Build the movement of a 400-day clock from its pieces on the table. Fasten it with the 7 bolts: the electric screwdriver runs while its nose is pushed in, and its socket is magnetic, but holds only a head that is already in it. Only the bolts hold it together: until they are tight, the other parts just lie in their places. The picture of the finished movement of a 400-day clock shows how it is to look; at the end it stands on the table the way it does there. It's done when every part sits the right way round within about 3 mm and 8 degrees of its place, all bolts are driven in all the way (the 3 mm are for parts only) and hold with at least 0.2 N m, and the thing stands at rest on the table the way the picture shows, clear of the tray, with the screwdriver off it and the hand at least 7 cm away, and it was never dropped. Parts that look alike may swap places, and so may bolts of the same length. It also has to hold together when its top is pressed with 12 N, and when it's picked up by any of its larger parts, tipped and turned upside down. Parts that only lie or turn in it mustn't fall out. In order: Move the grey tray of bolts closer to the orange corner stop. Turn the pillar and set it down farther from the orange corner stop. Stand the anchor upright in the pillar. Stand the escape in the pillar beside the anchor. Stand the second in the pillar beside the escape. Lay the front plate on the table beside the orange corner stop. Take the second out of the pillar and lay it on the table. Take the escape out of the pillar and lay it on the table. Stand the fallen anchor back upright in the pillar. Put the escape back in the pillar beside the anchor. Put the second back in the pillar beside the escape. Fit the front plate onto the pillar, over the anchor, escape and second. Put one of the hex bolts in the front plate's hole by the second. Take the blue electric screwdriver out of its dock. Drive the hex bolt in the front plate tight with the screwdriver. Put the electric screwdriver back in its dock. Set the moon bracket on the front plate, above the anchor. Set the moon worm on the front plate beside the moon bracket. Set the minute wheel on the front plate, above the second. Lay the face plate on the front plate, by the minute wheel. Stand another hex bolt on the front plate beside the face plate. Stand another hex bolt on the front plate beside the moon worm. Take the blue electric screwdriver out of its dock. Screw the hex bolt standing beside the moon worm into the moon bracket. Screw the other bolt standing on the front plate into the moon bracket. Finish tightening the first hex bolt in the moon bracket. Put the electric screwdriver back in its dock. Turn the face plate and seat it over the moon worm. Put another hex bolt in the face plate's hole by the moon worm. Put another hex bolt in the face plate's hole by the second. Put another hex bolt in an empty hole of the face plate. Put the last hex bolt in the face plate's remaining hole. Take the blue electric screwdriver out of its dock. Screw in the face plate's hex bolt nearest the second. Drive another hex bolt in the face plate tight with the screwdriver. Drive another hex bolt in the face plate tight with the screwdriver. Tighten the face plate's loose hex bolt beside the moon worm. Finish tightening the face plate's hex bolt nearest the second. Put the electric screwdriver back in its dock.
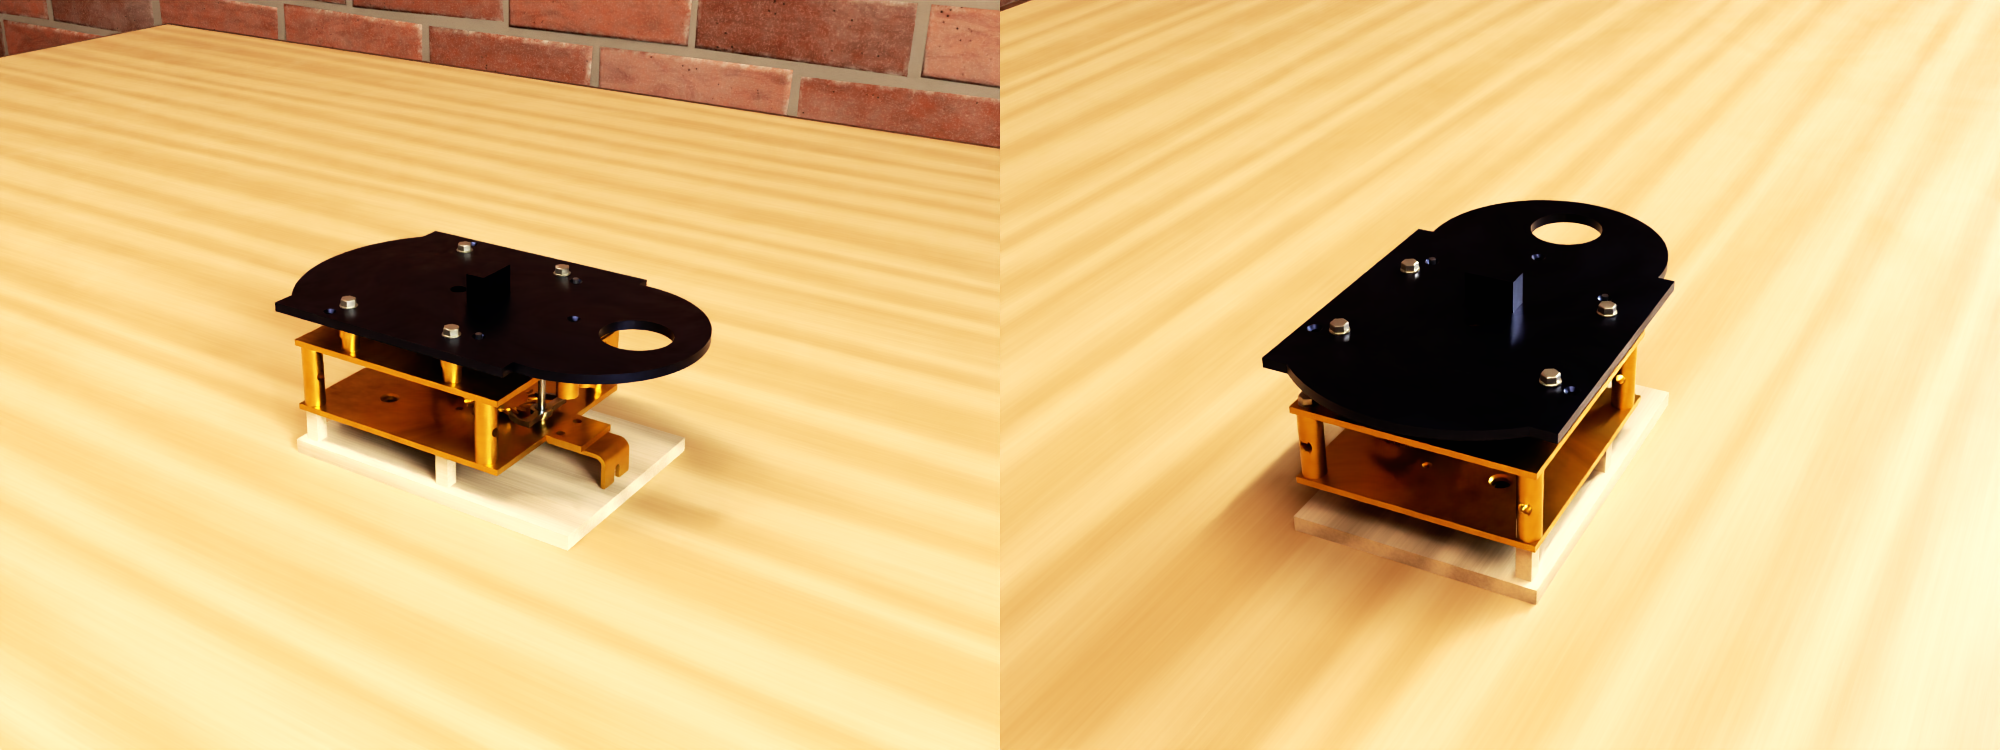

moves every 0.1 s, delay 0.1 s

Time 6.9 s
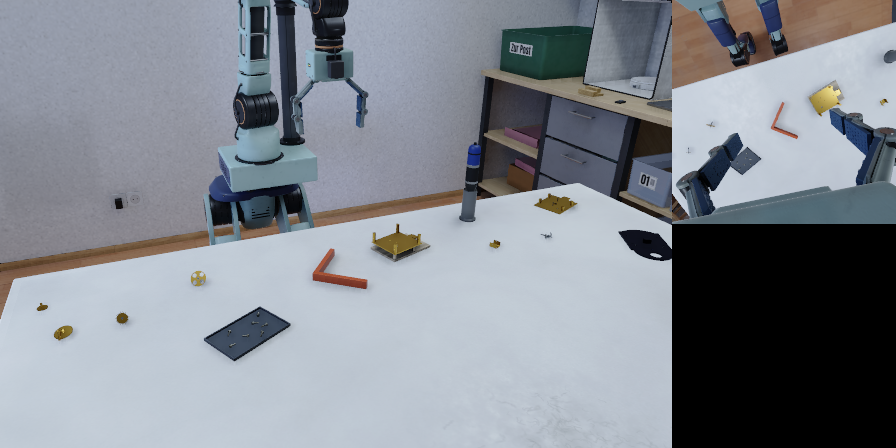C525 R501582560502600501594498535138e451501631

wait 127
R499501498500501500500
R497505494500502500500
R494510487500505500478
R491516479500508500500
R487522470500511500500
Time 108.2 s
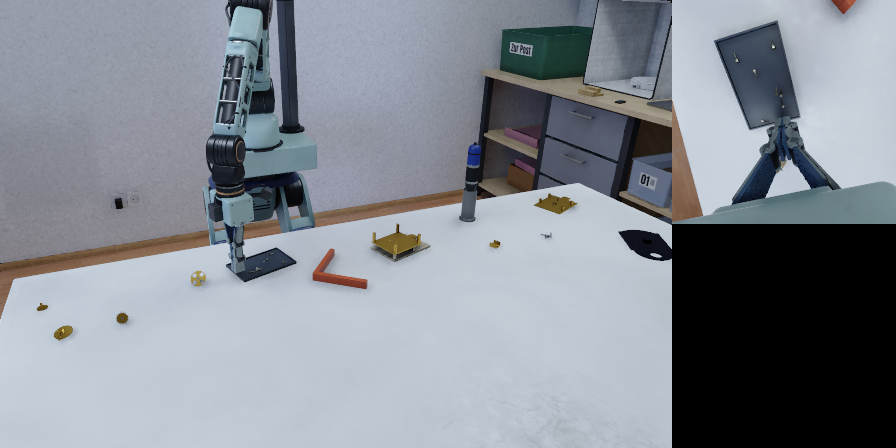C525 R446654525501600499561498420000e455517580

R485501510
R486501510
R489500508
R493500506
hold
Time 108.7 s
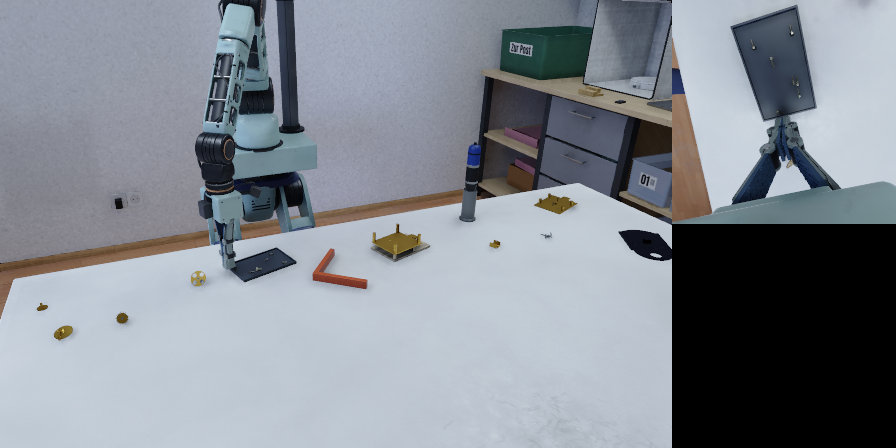C525 R439654530502600498561498420000e451515581

hold
hold
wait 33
R500501499
R501503499
R501506499
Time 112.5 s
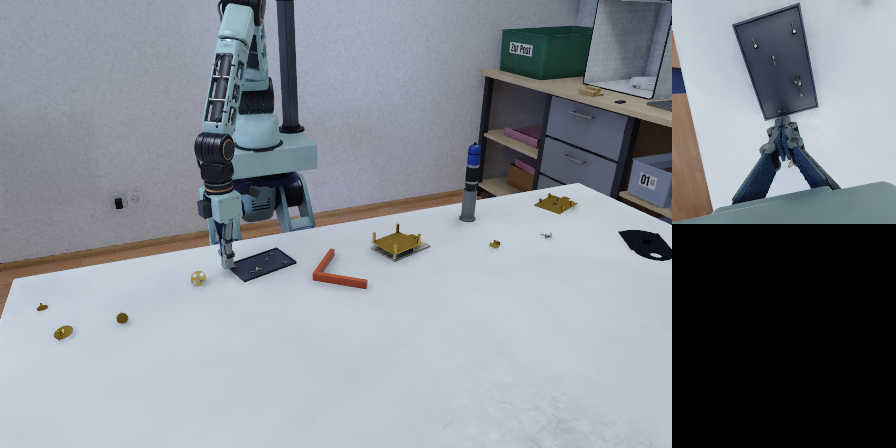C525 R438654530501600498561498420000e451515581

R502506500
R502505501
R503502503
R505501504
R508500505
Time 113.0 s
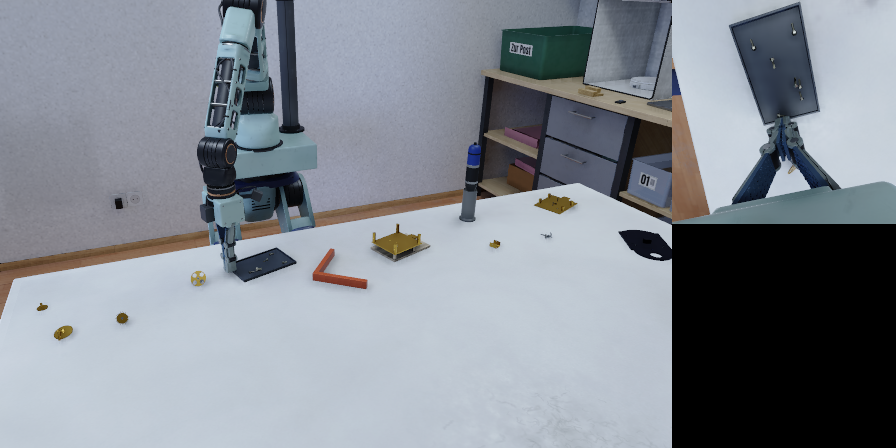C525 R440657531501600499561498420000e452516580

R509500507
R510500509
R509500509
R508500508
R505500505
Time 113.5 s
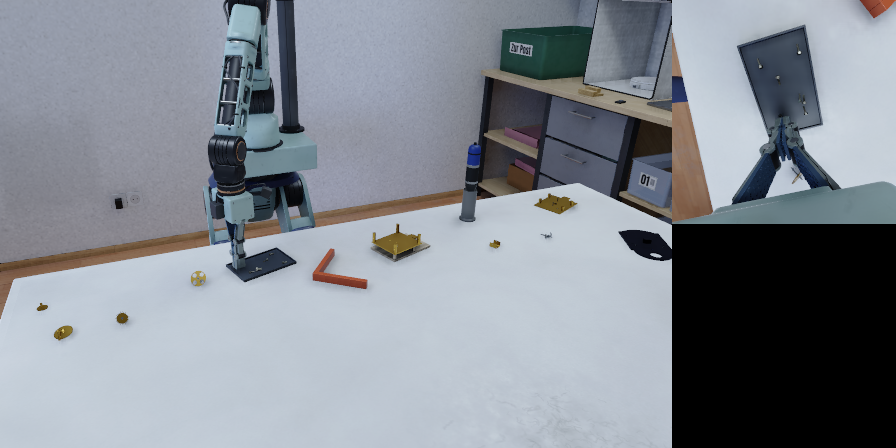C525 R444657534501600498561498420000e454515582

R502500503
hold
hold
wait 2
R498499499
R495496497
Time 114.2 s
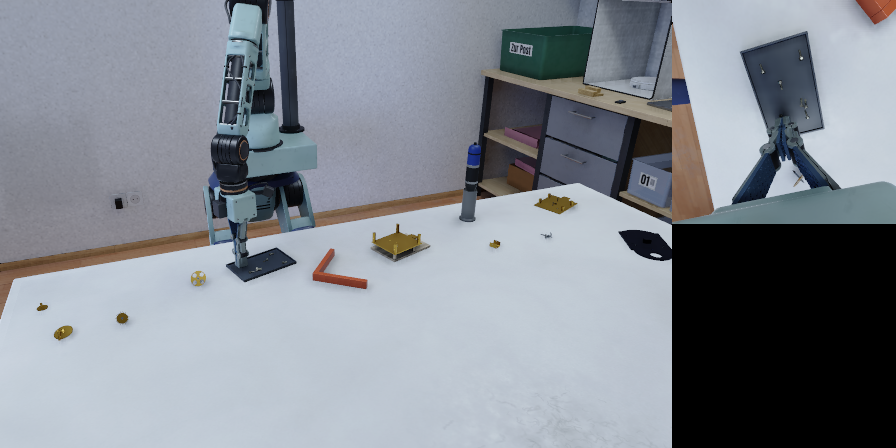C525 R445657536501600498561498420000e455514583

R494494495
R494494496
R496496498
hold
hold
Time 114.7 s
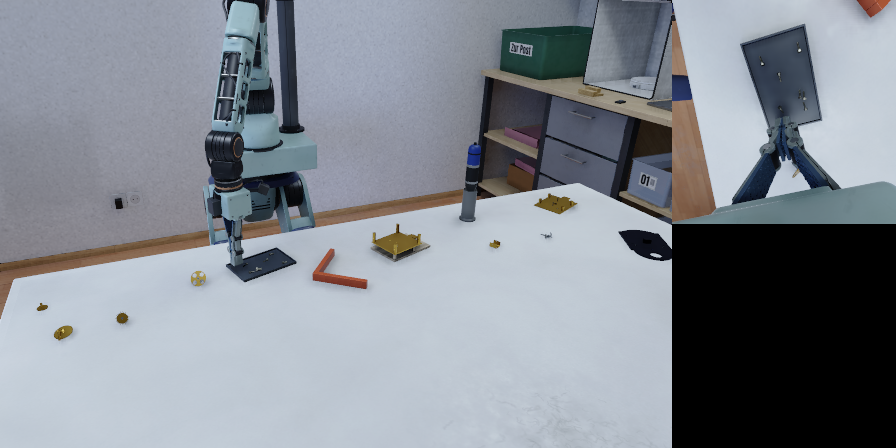C525 R443654534501600499561498420000e453513583

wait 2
R503500498
R509500496
R515501494
R518503493
R515505495
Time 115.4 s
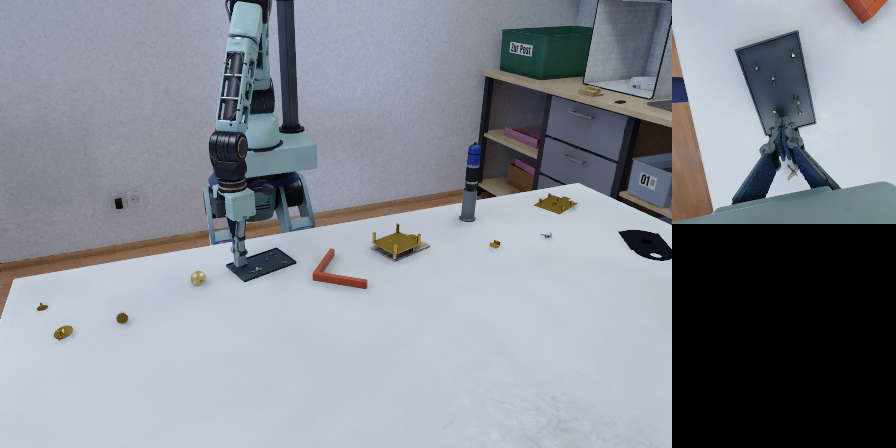C525 R445654533501600498561498420000e456514583

R508505498
R504504501
R503503502
R504502503
R505500504
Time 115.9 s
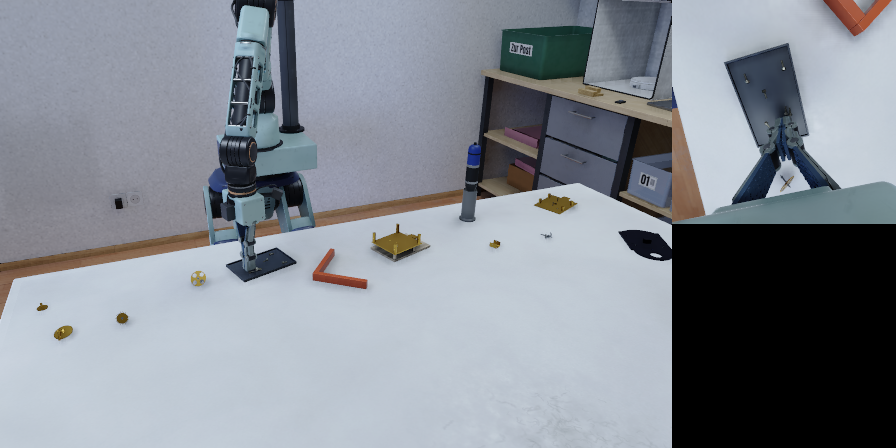C525 R451656532501600499561498420000e458516582

R505500503
R505500503
R504500502
hold
hold
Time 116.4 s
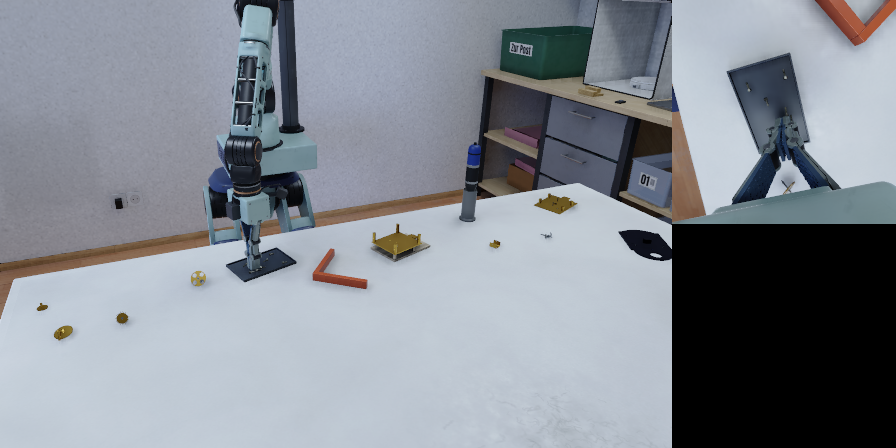C525 R454657533501600498561498420000e460515583

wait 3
R499499499
R497497498
R495495497
R494494496
R495495496
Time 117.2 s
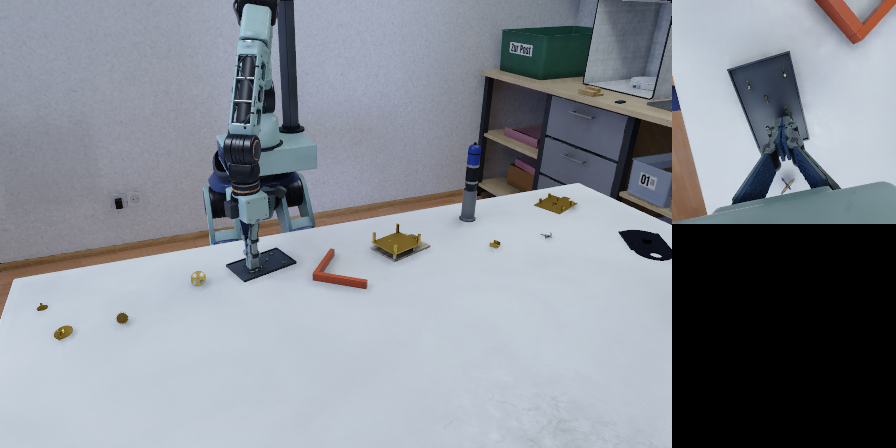C525 R453656533501600499561498420000e459515583

hold
hold
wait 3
R502500503
R504500509
R507500518
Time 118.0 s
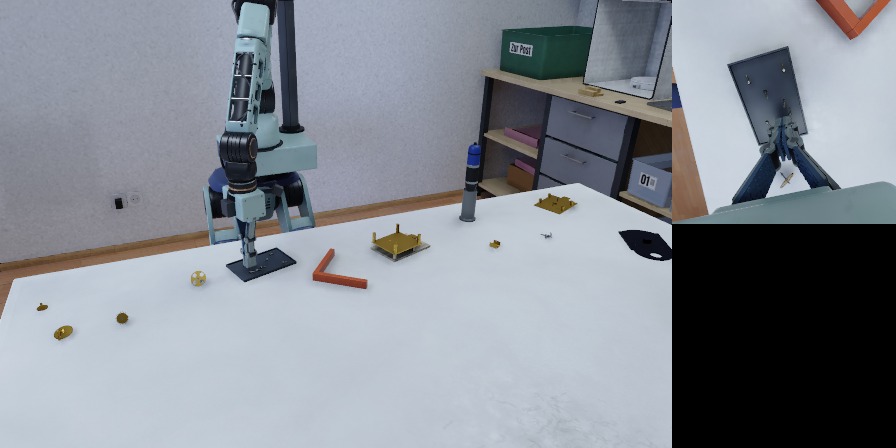C525 R452654532501600499561498420000e458514583

R510501526
R511502529
R510503527
R508504520
R505505511
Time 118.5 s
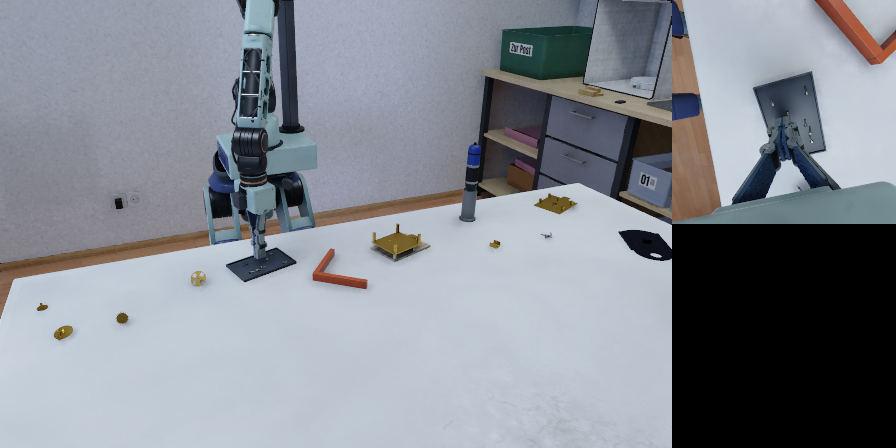C525 R456655545501600498561498421000e460510589

R503504504
R503503503
R504501503
R505500504
R505500504
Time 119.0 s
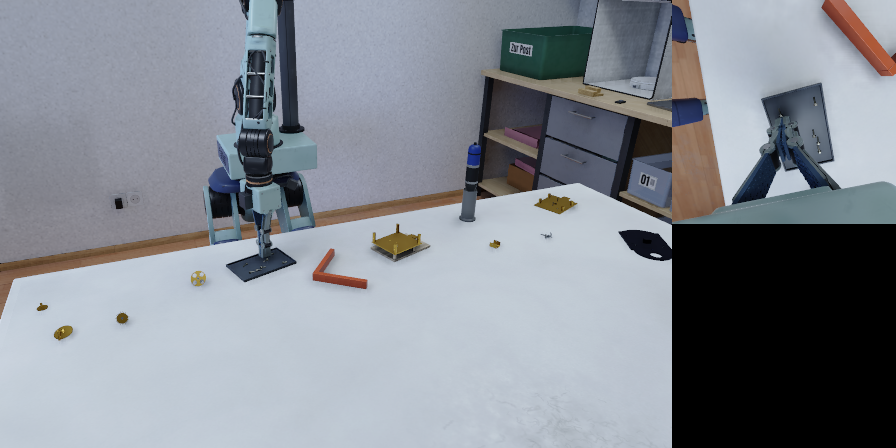C525 R459657548501600498561498420000e461510589

R505500504
R504500503
hold
hold
hold
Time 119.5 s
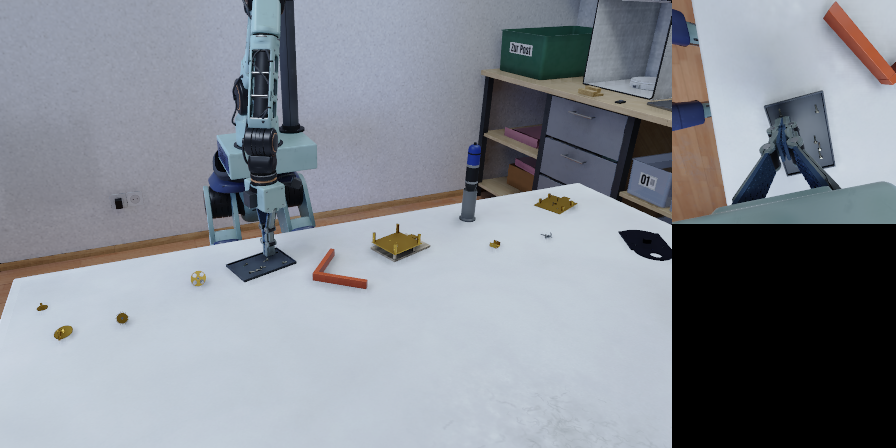C525 R461657550501600498561498420000e463510590

hold
R499499499
R497498498
R495496496
R495494495
R495494496
hold
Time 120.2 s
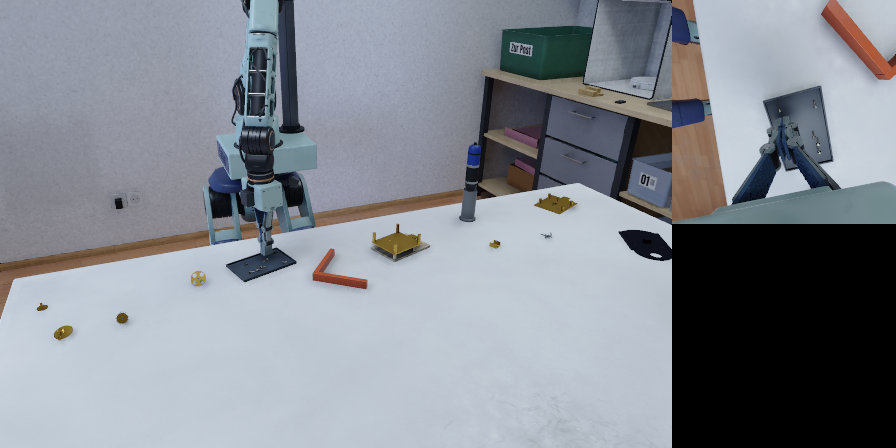C525 R459655549501600498561498421000e462509591

R499499500
hold
hold
R501500500
R506500496
R512500491
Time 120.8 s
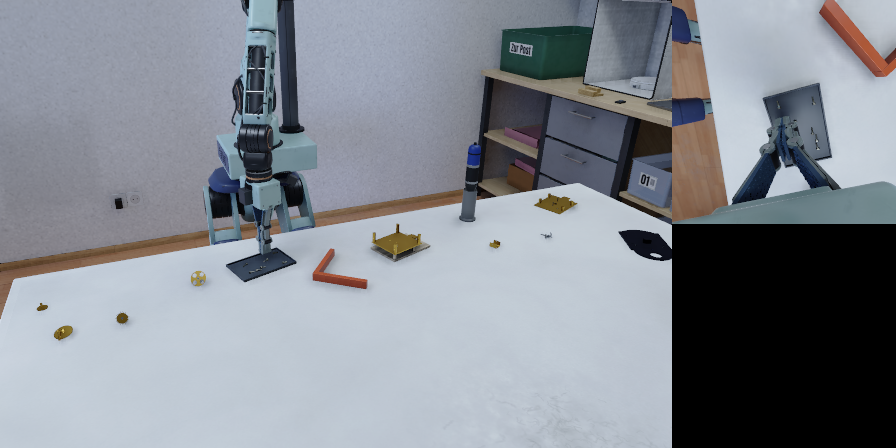C525 R459654548501600498561498420000e461509591

R519500484
R525500479
R527501478
R525502480
R515504488
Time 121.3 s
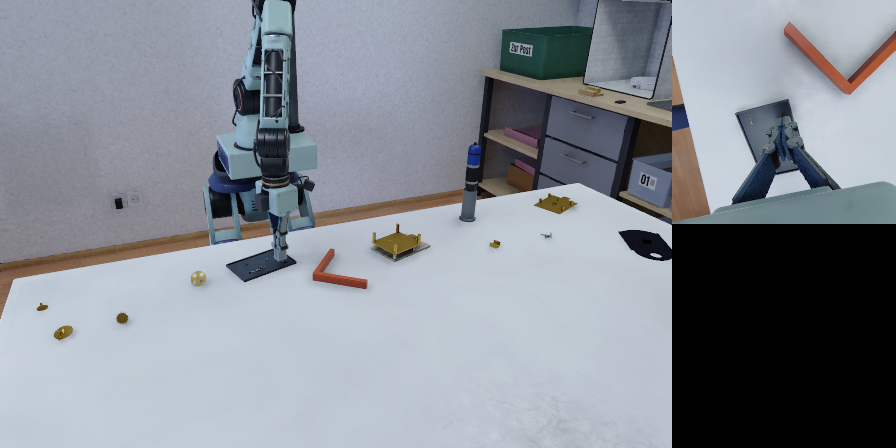C525 R471654538501600499561498420000e468513589

R506506495
R501505501
R499502503
R498500504
R497500505
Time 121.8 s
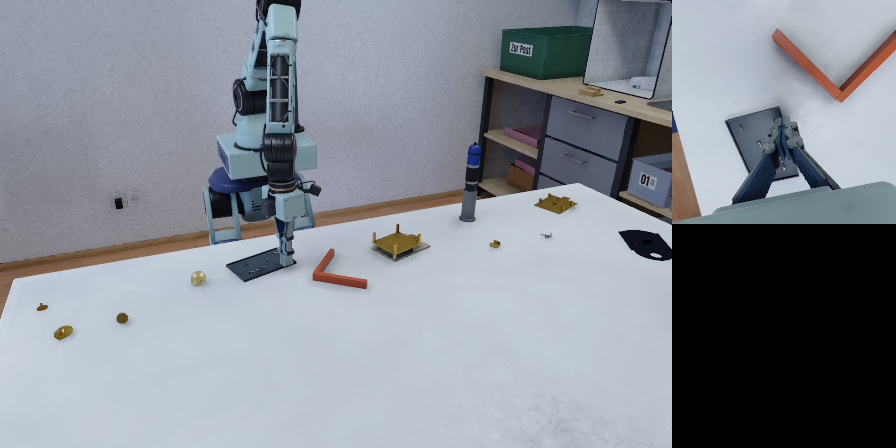C525 R473656537501600499561498420000e471515587

R497500505
R497500505
R498500504
R498501503
hold
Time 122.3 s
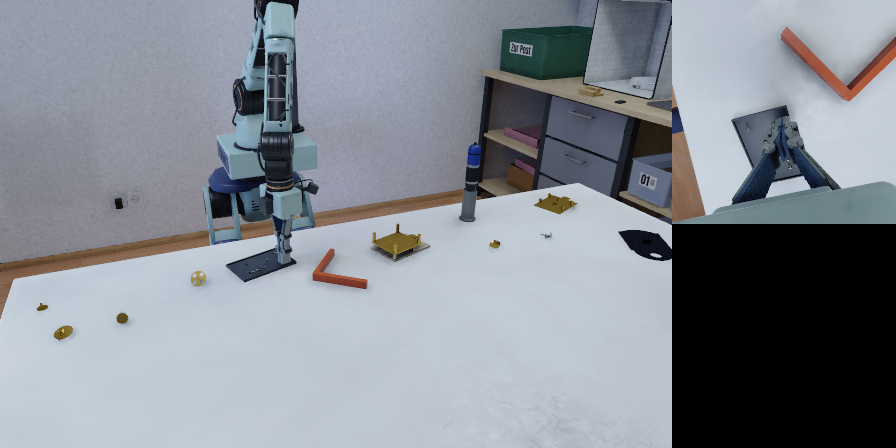C525 R472656540501600498561498420000e470514588

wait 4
R500499499
R500497499500500500530
R499493498
R497489497
R492485495
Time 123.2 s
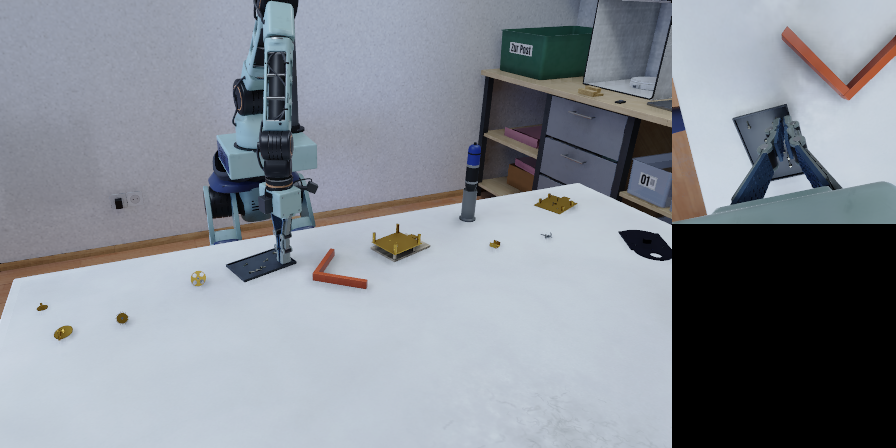C525 R471655539501600498561498420011e469513589

R486481494
R481481494
R479484495
R482489496
R487492496
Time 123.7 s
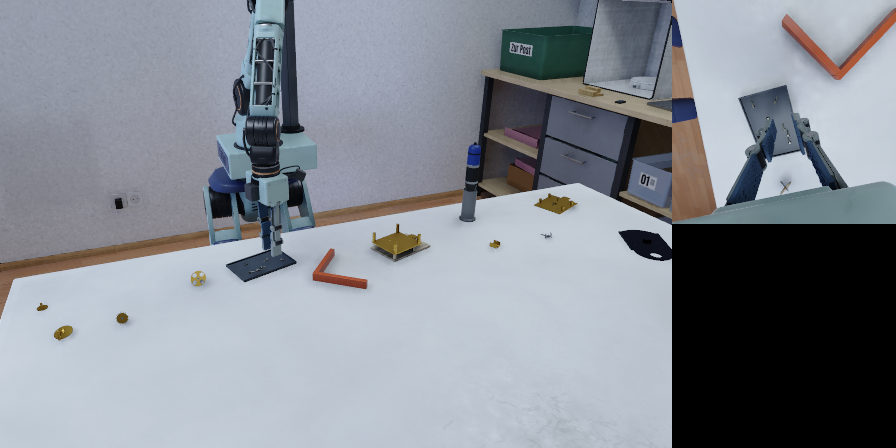C525 R464646537502600498561498420030e464509592

R493496498
R497499499
hold
hold
hold
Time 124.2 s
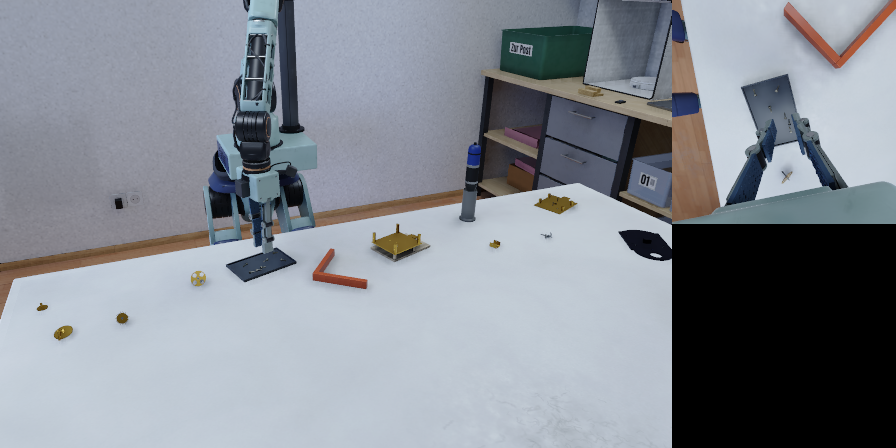C525 R460644535501600498561498420030e462508593

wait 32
R500499500
R500497500
R500495500
R500494500
R500494500
R500494500
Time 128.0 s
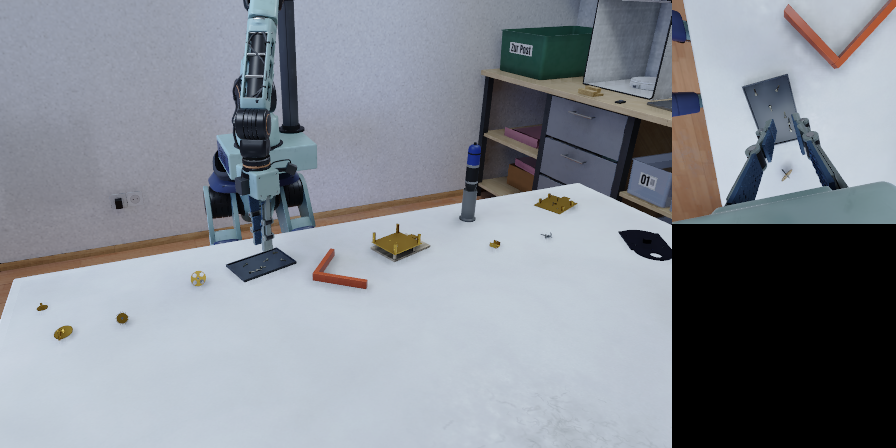C525 R460642535501600498561498420030e462507594

R500496500
R500498500
hold
hold
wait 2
B500503500
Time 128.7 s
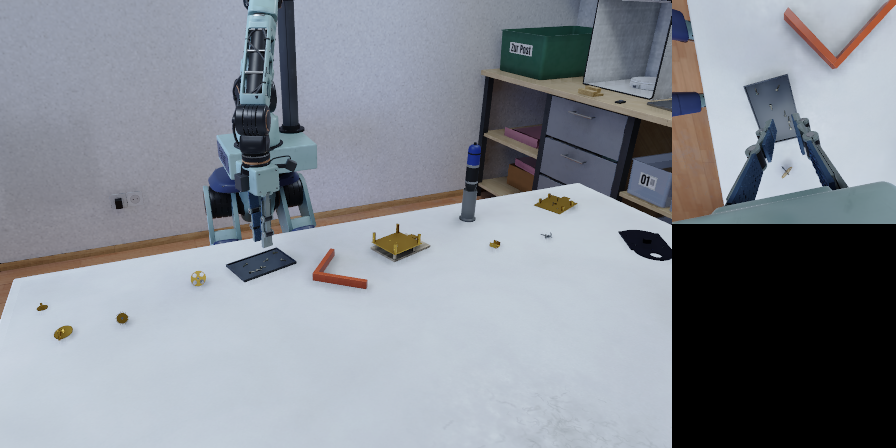C525 R460640535501600498561498420030e462506595

B500508500
B500514500
B500518500
B500522500
B500526500
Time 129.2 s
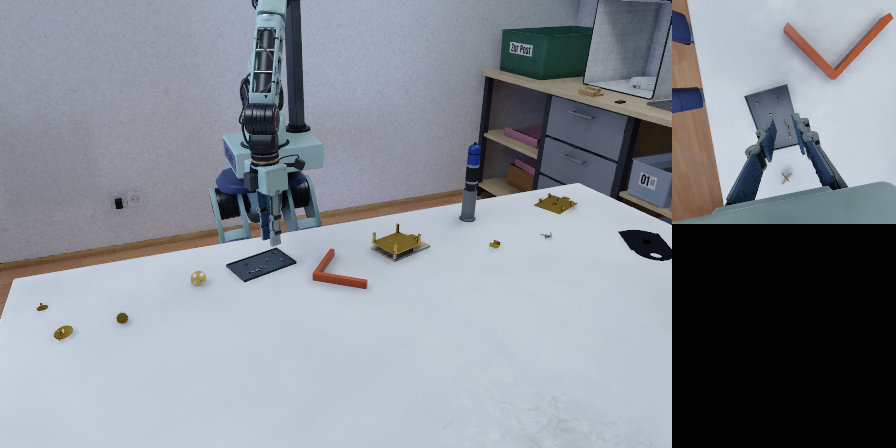C525 R466640538502600499561498420030e467506597

B500529500
B500531501
B500534501
B500535500
B500537500
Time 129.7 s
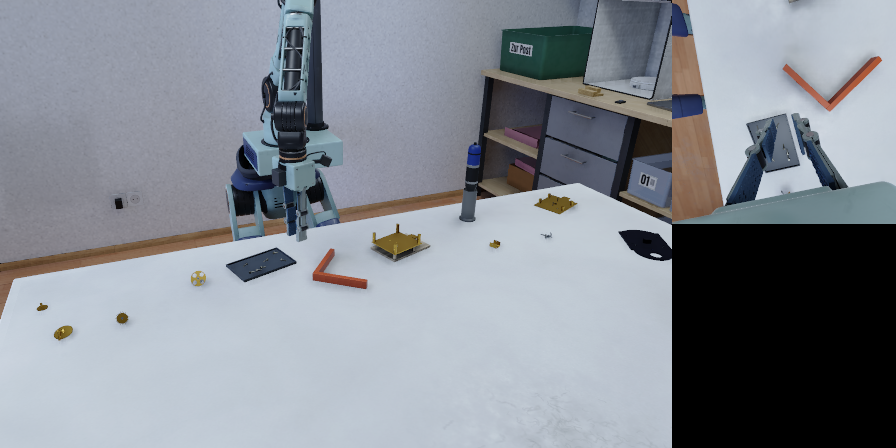C525 R482640544502600499561498421030e482506603

B500537500
B500537500
B500536500
B500534501
B500533501
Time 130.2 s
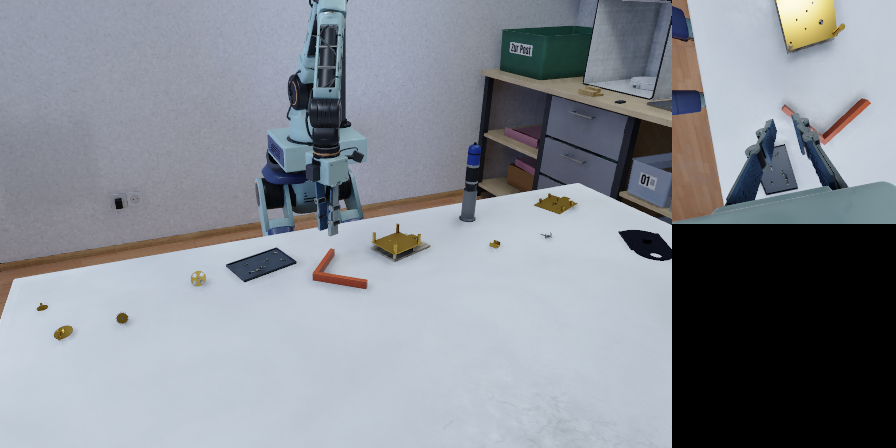C525 R500640551501600498561498421030e501506610

B500531500
B500528500
B500524500
B500519500
B500515500
